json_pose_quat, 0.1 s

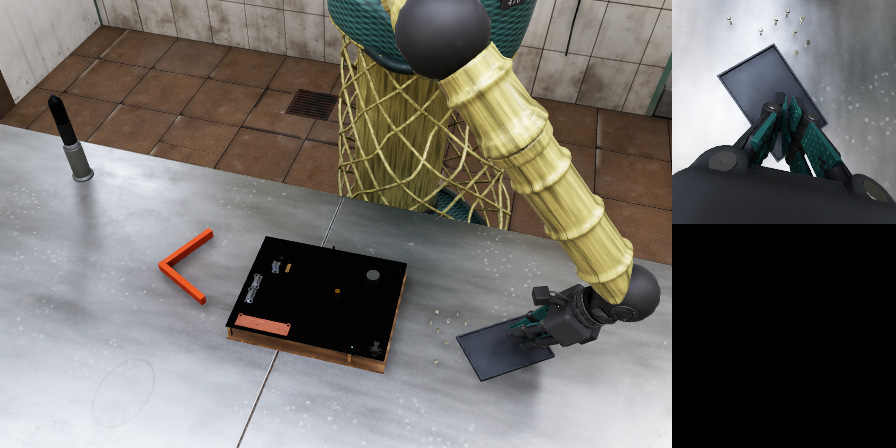R 694 -297 800, -43 -26 -87, -52 85 0, 7. Base. Camera 1094 -893 1762, -60 33 -73, 48 88 0
{"arm": {"position": [0.694, -0.297, 0.800], "rotation": [0.249, 0.261, -0.930, 0.069], "gripper": 0.007}, "base": [0.000, 0.000, 0.000]}

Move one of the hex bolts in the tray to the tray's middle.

{"arm": {"position": [0.694, -0.298, 0.809], "rotation": [0.250, 0.261, -0.930, 0.069], "gripper": 0.008}}
